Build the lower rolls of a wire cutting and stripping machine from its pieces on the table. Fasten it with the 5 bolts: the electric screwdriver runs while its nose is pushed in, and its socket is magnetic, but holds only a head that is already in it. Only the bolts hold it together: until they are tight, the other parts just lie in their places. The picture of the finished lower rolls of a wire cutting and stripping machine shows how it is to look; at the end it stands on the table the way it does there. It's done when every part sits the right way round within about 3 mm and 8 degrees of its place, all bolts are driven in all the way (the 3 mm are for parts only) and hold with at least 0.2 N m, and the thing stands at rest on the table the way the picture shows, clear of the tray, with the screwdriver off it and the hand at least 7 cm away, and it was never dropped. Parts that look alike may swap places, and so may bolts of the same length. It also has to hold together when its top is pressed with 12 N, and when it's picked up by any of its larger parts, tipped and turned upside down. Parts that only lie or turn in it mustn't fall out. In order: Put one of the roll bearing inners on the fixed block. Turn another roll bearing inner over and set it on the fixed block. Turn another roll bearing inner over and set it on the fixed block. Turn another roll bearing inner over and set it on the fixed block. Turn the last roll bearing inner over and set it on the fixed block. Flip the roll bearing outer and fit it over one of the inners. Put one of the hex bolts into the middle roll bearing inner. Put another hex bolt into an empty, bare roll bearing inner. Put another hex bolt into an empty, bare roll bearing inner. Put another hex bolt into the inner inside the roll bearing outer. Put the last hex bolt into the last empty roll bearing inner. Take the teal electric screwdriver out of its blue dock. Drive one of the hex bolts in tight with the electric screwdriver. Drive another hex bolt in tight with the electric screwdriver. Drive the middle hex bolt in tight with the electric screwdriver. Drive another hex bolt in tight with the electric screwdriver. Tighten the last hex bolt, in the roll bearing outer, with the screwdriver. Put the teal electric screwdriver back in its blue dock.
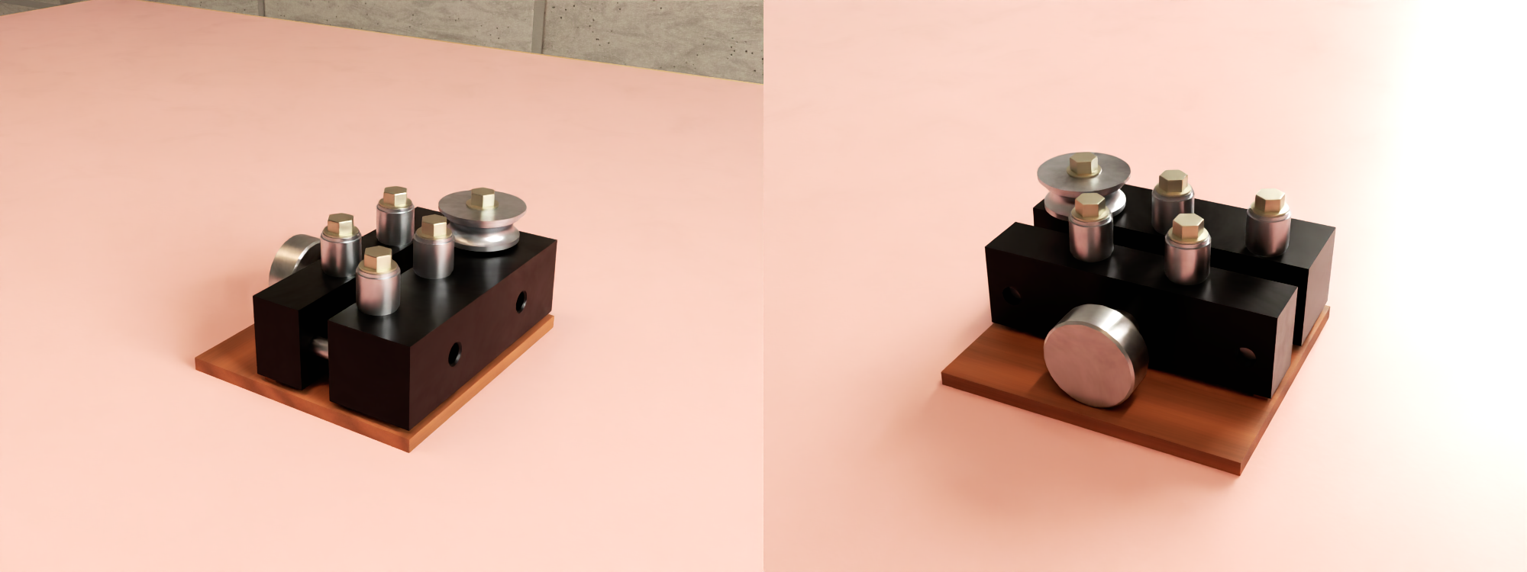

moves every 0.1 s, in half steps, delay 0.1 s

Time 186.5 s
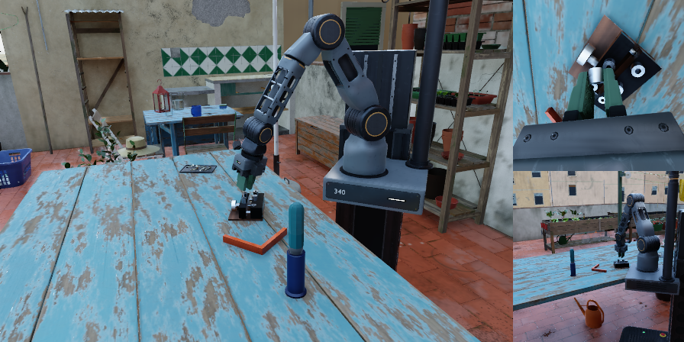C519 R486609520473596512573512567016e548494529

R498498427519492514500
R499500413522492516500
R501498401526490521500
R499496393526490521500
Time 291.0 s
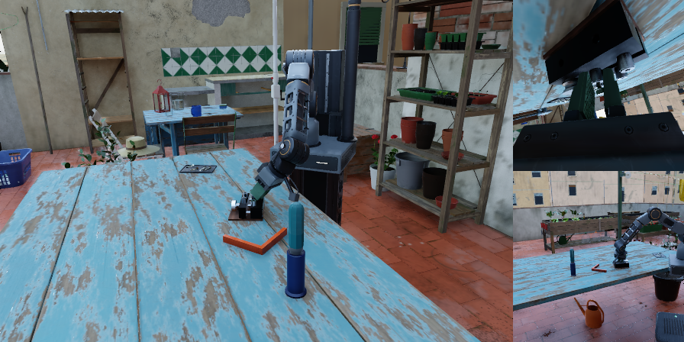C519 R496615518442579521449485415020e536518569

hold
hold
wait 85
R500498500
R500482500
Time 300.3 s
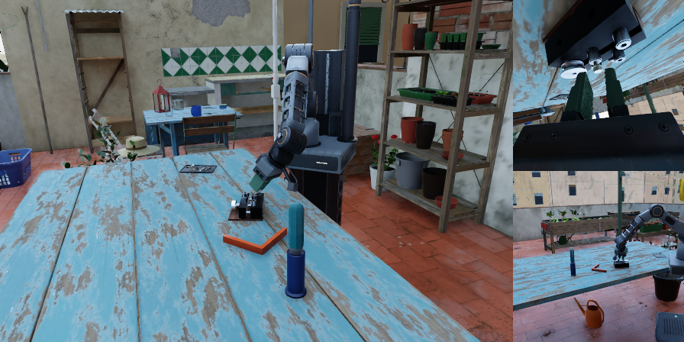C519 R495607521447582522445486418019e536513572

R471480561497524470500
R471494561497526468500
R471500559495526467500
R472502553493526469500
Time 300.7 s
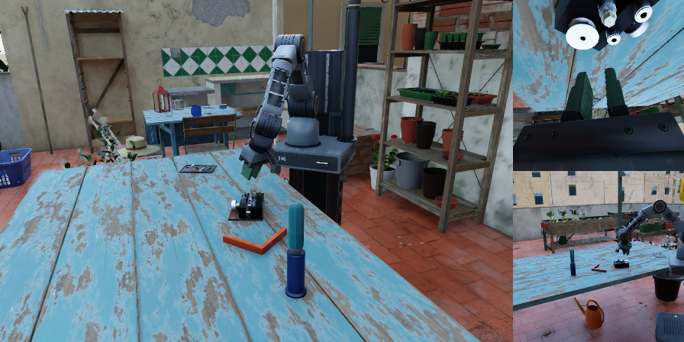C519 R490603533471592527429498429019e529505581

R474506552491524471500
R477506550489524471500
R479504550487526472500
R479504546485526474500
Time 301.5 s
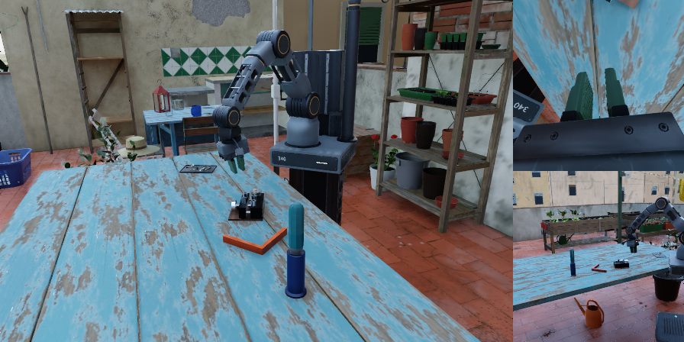C519 R480605553516598510412519457019e515501595

R478502538478528482500
R476502536478528484500
R478502536477528485503
R478502536477530487496
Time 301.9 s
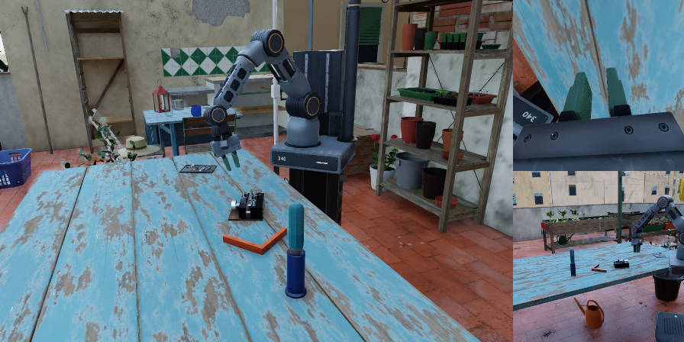C519 R476606560529595489407525472023e510500603

R476500536477530489500
R476502536477530491500
R474502535477530493500
R472502535476532495500
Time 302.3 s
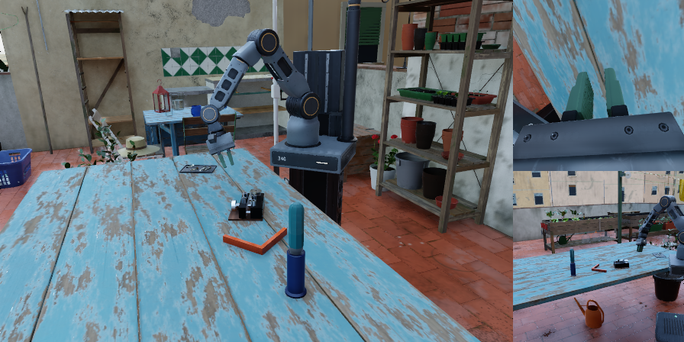C519 R471606568531589467405529488018e506499610

R472502537478534496500
R472502539478534498500
R472500539480534502500
R469500541481534504500
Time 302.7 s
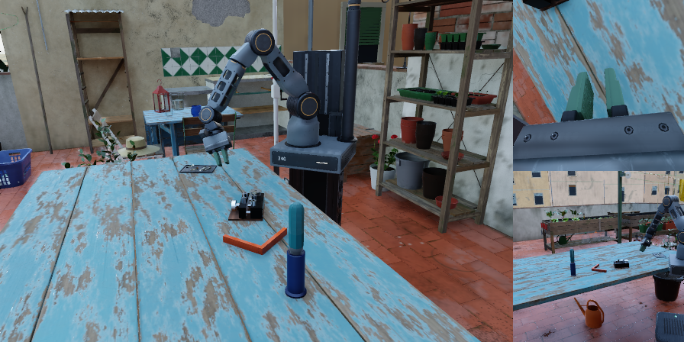C519 R465606575523581446405531506018e503499617

R469500541481534504500
R467502543483536506500
R467504545485536508503
R467502549487538509500
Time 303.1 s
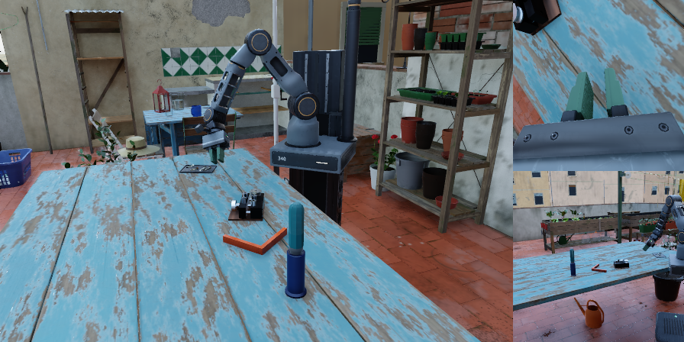C519 R458606584504574433408529526018e501498625

R464502552489538511500
R464502554493538513500
R464504554495536513496
R462504558497536514500
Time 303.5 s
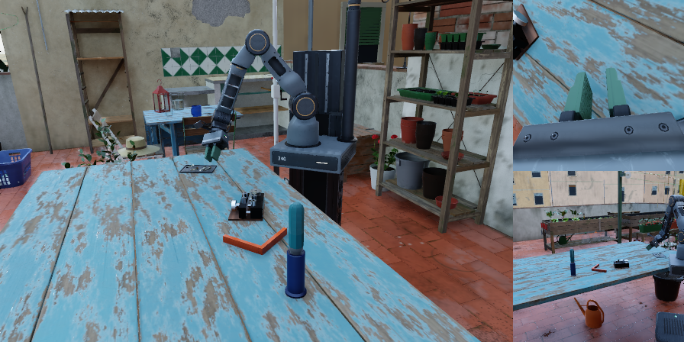C519 R451607595479568429416525548021e501498631

R459504560500538514500
R457504562502538514506
R457504566504538515500
R456506570506536515500
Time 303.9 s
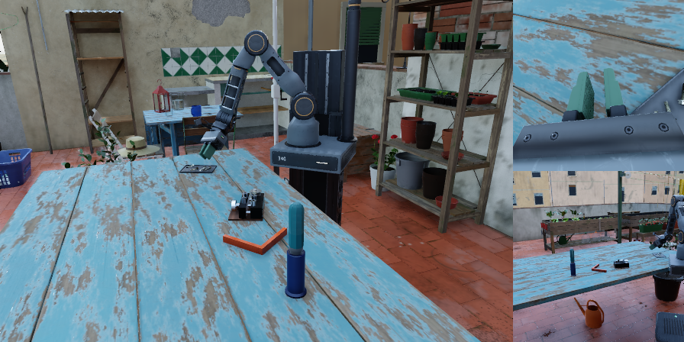C519 R442608607455564438430517569017e500499636

R454506571510536515500
R451514577511538513500
R449522579511536509500
R456538568512530505500
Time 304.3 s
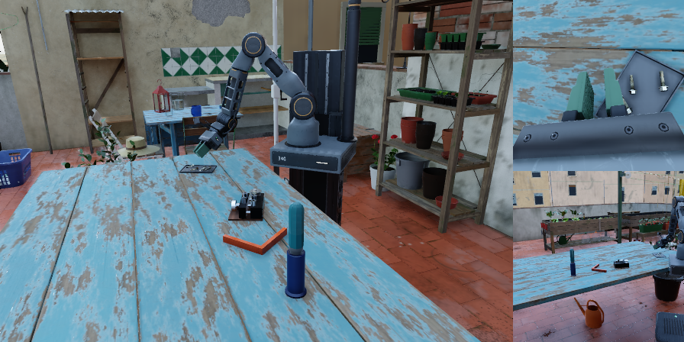C519 R432610623435562457449506586017e498501639

R467548549510524501500
R483546528508514499500
R493534511504506498500
R500518502502502498500
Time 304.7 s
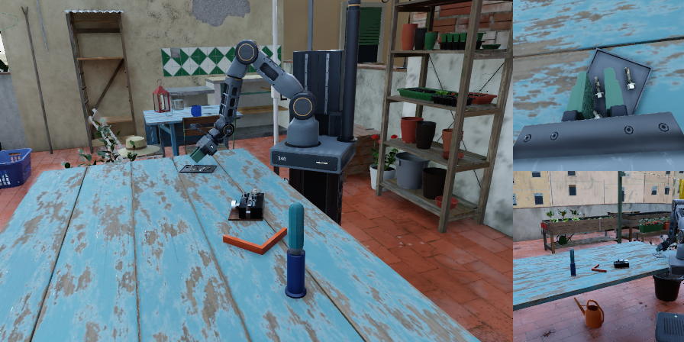C519 R426619632429564471462500592017e492507642

hold
hold
hold
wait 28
R500504498
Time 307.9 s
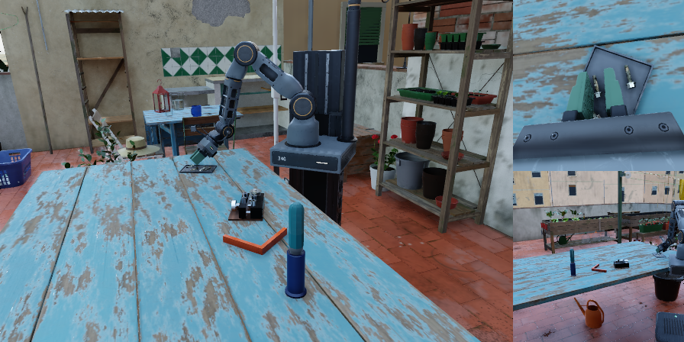C519 R426620632429564471462500593017e490509642

R502508496
R503510494
R505508494
R504508496
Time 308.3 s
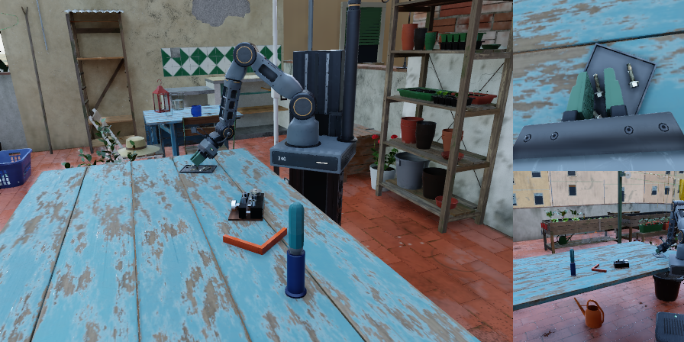C519 R427622631429565471462500593017e489509642

R502510498
R502510498
R500510500
R500510500
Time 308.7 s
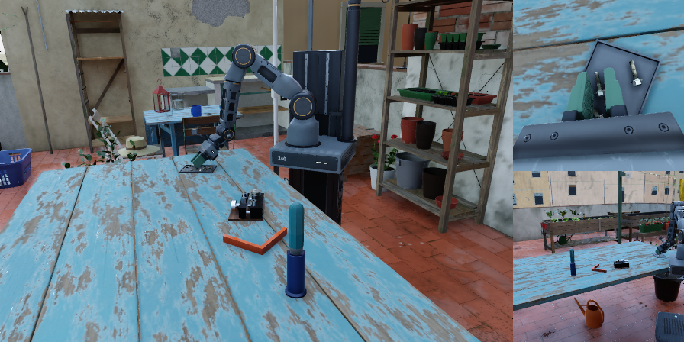C519 R427624631429564471462500593017e488511642

R500510500
R502508500
R502508500
R500506500
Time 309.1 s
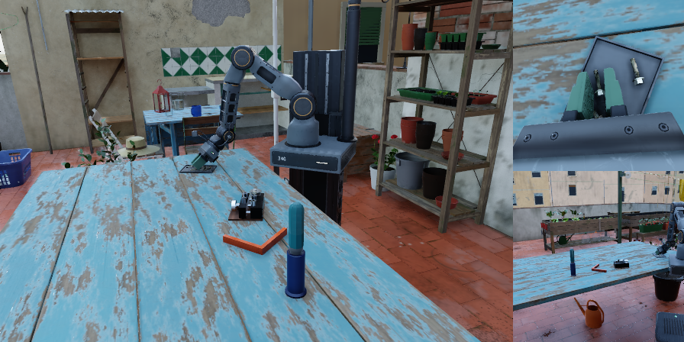C519 R428626631429565471462500593017e487512642

R500504500
R500504500
hold
R500500500
hold
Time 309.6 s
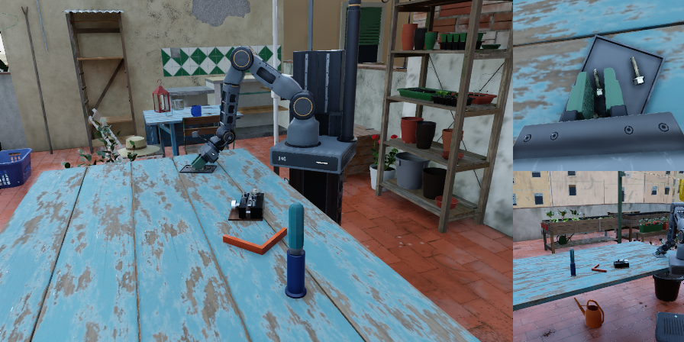C519 R427626631429564471462500593017e486513642

hold
hold
hold
hold
hold
R500500500500500500490
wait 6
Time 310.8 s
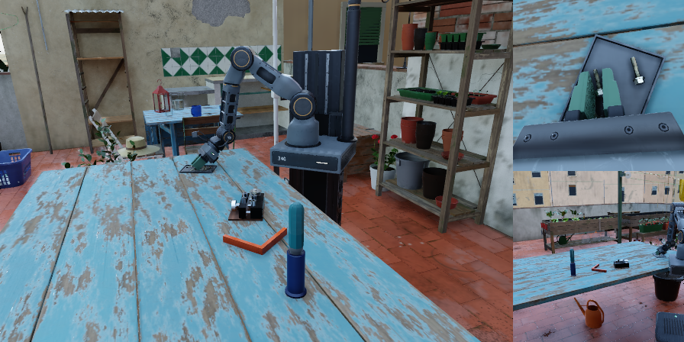C519 R427626631429564471462500593014e486513642

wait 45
R500498500
R500484500498498502500
R500464498498496502500
R511446475494488501500
R526438444490478501500
